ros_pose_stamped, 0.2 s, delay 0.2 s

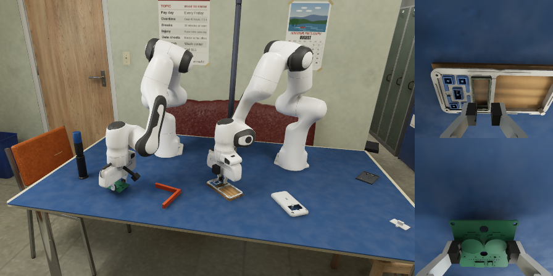R 507 -435 40, -3 -8 -100, 97 -23 -1, 53. L 382 14 47, 0 0 -100, 67 74 0, 17. Camera 1489 128 681, -92 -16 -36, -18 98 2
right_pose: {position: {x: 0.5073, y: -0.4347, z: 0.0400}, orientation: {x: 0.783, y: 0.620, z: -0.037, w: 0.022}}
right_gripper: {position: 0.0525}
left_pose: {position: {x: 0.3817, y: 0.0143, z: 0.0473}, orientation: {x: 0.360, y: 0.933, z: -0.002, w: 0.001}}
left_gripper: {position: 0.0168}

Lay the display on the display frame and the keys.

right_pose: {position: {x: 0.4852, y: -0.3712, z: 0.0833}, orientation: {x: 0.616, y: 0.787, z: -0.032, w: 0.014}}
right_gripper: {position: 0.0458}
left_pose: {position: {x: 0.4075, y: 0.0779, z: 0.0993}, orientation: {x: 0.270, y: 0.963, z: -0.003, w: -0.001}}
